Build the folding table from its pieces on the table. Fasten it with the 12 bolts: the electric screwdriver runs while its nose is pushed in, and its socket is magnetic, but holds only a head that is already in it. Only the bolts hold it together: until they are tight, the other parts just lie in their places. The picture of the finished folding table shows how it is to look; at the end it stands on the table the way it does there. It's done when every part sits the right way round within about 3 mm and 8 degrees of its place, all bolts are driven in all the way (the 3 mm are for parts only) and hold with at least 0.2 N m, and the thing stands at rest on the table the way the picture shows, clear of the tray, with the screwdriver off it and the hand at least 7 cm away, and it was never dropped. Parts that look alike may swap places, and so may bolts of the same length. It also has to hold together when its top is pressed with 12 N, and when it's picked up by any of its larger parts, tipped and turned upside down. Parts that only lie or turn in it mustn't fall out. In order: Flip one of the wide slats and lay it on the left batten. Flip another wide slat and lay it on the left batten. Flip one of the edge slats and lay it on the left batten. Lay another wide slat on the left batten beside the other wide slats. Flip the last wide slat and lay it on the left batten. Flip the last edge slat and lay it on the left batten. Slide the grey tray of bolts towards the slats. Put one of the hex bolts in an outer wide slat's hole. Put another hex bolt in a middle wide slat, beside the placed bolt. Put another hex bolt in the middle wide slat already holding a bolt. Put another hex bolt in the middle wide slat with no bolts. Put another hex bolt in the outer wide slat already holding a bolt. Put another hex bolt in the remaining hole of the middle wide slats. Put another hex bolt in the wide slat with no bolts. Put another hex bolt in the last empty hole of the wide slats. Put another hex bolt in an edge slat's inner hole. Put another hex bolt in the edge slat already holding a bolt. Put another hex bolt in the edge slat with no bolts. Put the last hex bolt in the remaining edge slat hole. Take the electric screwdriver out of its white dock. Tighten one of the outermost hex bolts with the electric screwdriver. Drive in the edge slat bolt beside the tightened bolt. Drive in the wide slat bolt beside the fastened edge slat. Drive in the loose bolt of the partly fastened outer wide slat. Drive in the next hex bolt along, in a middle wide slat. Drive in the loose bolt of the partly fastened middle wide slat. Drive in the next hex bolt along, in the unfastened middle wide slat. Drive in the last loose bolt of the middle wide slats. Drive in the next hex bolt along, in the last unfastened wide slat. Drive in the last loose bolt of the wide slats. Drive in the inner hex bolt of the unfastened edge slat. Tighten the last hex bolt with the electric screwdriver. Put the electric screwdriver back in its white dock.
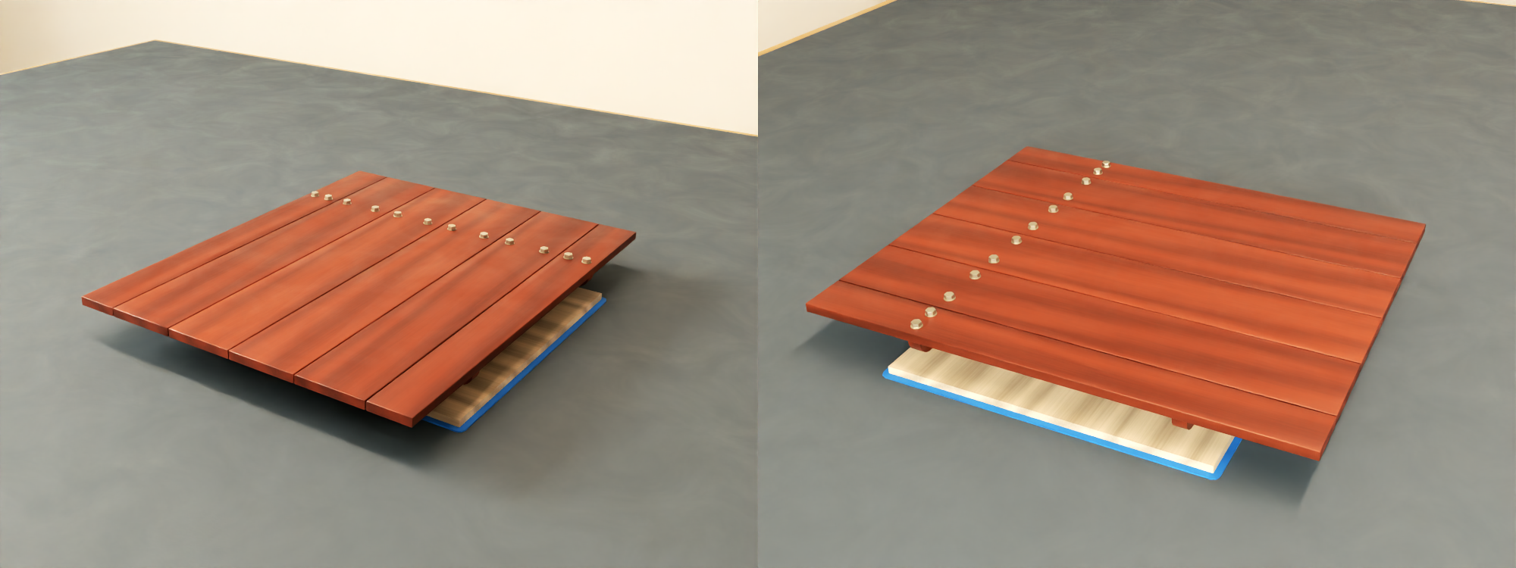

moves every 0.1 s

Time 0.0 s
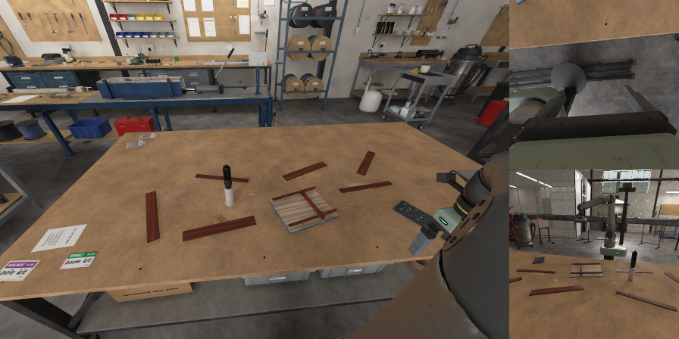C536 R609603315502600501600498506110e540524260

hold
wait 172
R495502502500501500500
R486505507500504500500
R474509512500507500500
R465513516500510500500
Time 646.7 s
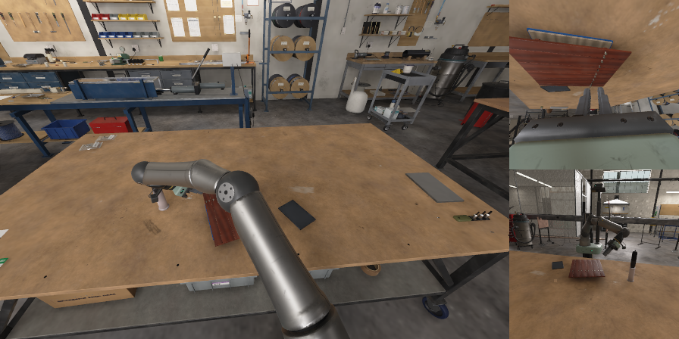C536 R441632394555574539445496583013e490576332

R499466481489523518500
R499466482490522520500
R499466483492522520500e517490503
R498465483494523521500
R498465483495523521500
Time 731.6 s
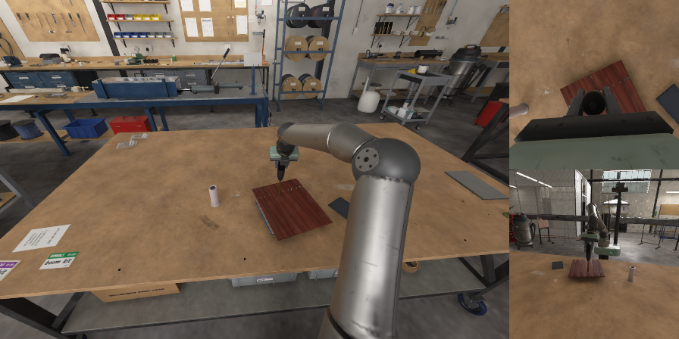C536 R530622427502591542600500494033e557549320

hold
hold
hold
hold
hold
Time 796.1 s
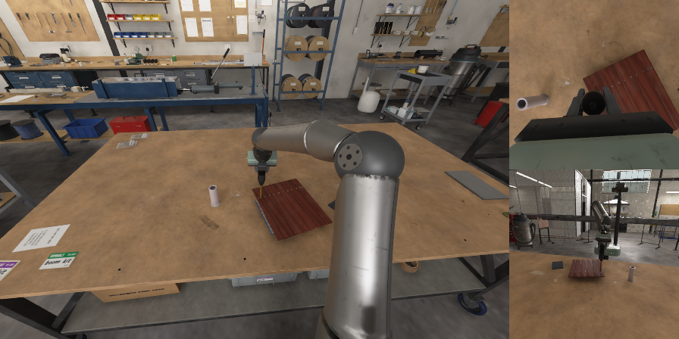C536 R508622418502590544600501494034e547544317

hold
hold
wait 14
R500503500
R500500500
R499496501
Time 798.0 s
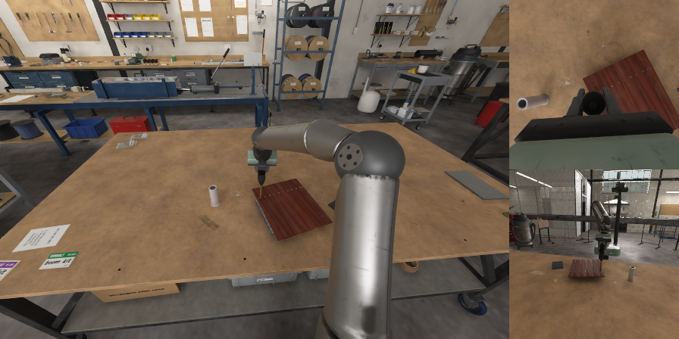C536 R508621418502590544600500494034e547544317

R499494501
R499492500
R498492500
R498496500
hold
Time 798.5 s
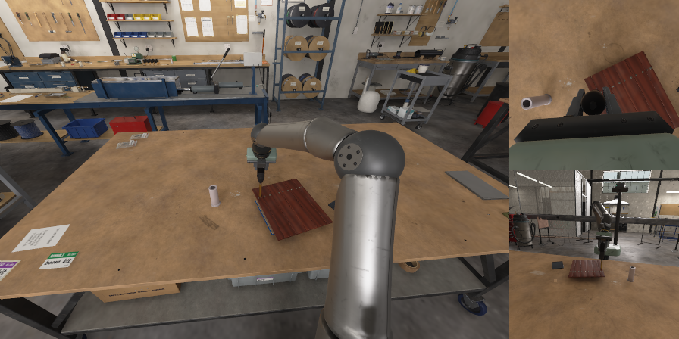C536 R507619418502590544600501494034e547544317

hold
hold
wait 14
R500493499
R500483500
R500471500
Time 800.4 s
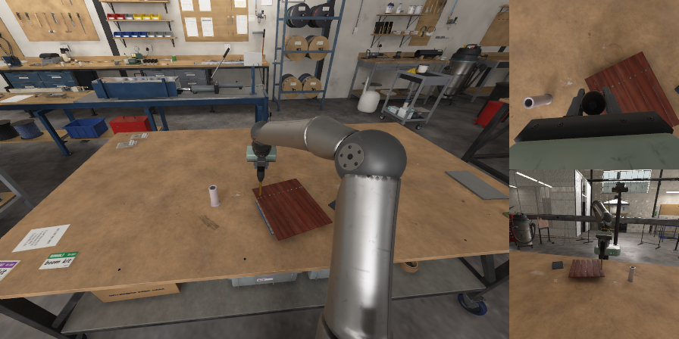C536 R507616418502590544600501494034e547543316

R501462500
R499455499500499500500
R493452499500498500500e499496495
R480461499500495500500
R463478499500491500500
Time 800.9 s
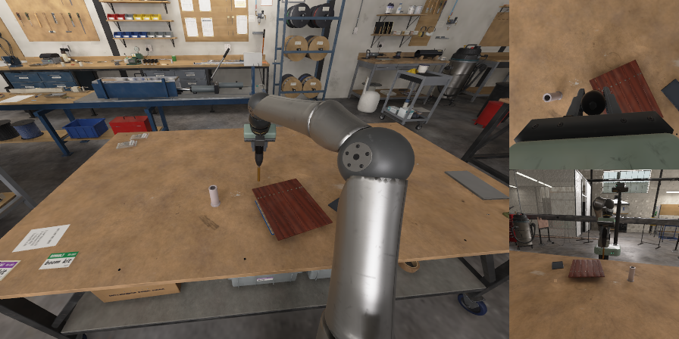C536 R503593418500590544600501498034e545541313

R451492499500488500500
R448499499500487500500
R449500499501486500500
R449500500501486500500
R449499500500487501500e481516518
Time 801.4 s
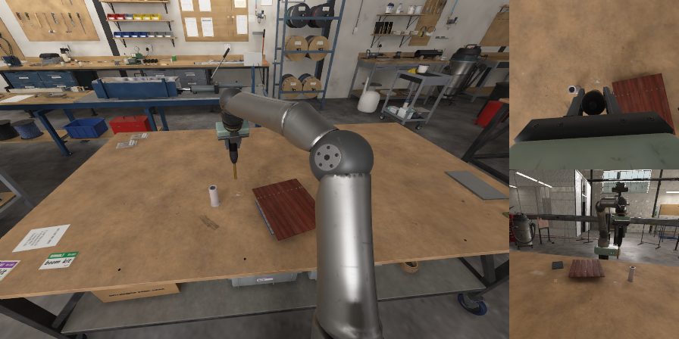C536 R475592417490590543597500523034e535546320

R449500499500487501500
R452506498500488500500
R457515498500489500500
R470526500500492500500
R486532500
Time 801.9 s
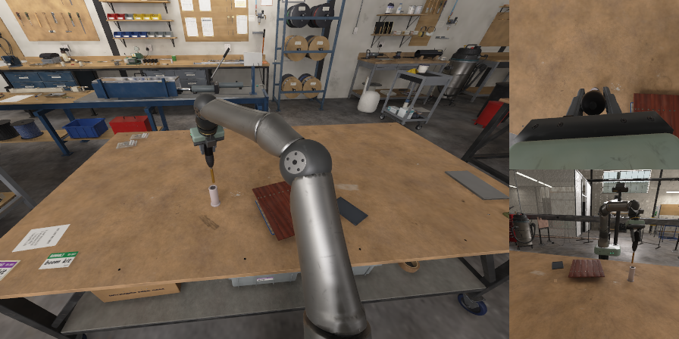C536 R452598417481590539591501542034e525555329

R496535498500499500500e506506506
R500536498
R501534499
R500532499
R501527499
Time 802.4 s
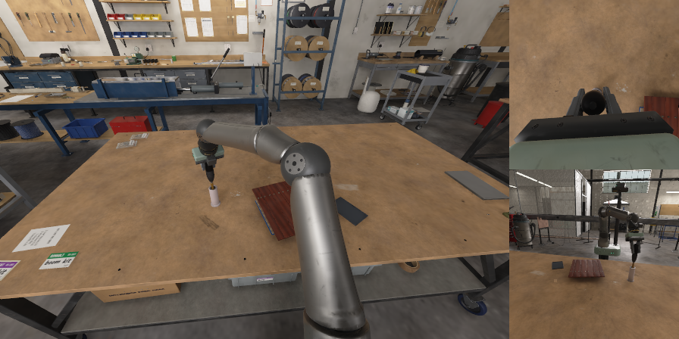C536 R451618417481590539590501543034e526558332

R501520499
R501514499
R500514499
R500511500
R500507500
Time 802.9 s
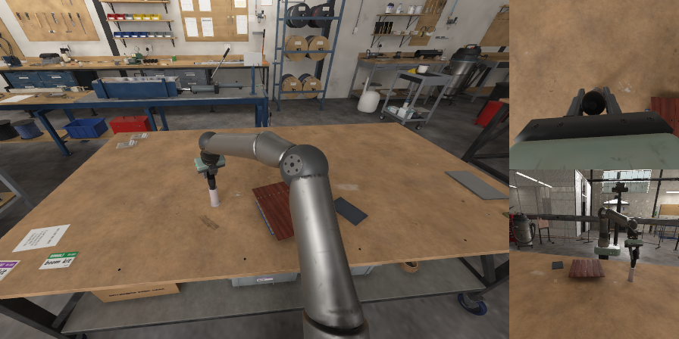C536 R451627417481590539590501543034e526560333

R500504499
hold
hold
hold
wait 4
R500500499500500501536
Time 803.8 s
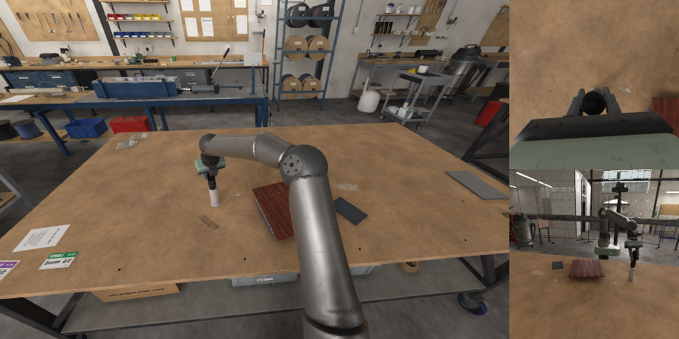C536 R451629417481590539590500543034e526560333

hold
hold
hold
R500500501
R500493501
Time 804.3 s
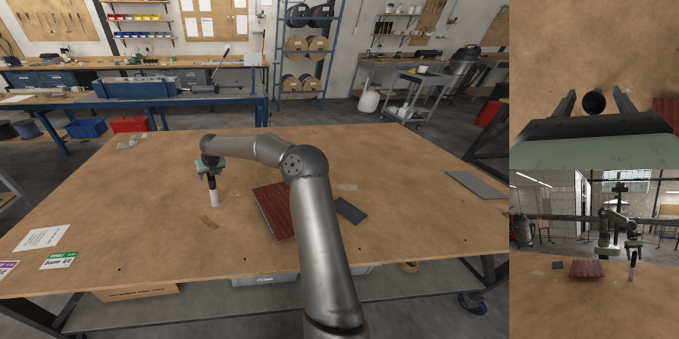C536 R451628417480590539590501543070e526560333

R500484500
R500472500
R500463501e501495496
R500459502
R501460502
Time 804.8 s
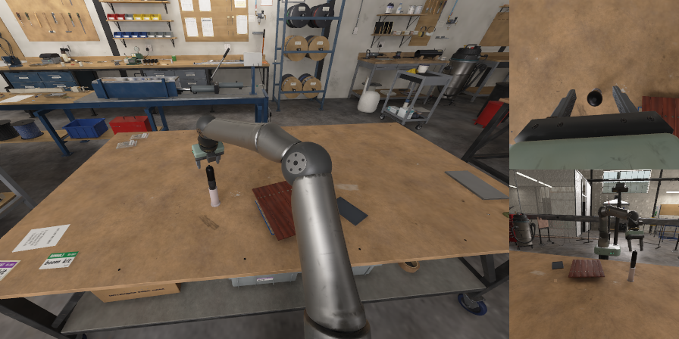C536 R451610417480590539590501543070e526557331

R500468501
R500478500
R500489499
R500496499
hold
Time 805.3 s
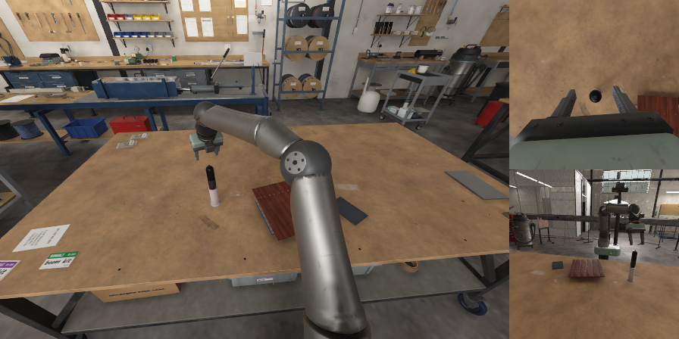C536 R451602417480590539590501543070e525555329

hold
hold
hold
hold
hold
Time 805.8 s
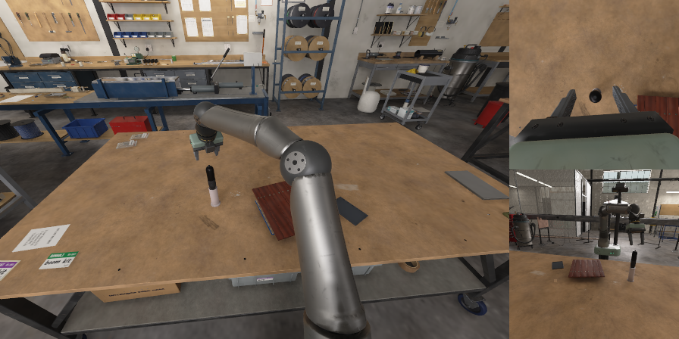C536 R451602417480590539590501543070e525555329

hold
hold
hold
hold
hold
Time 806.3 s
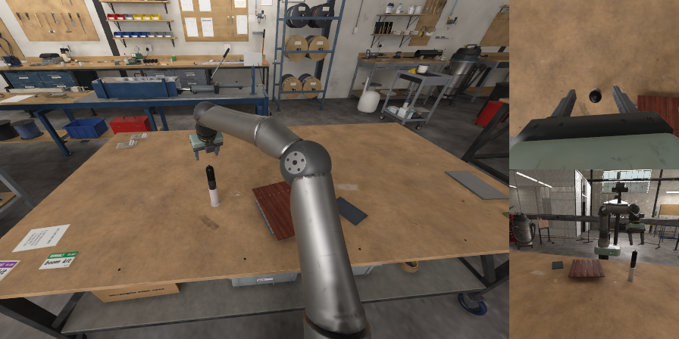C536 R451602417480590539590501543070e525555329

done
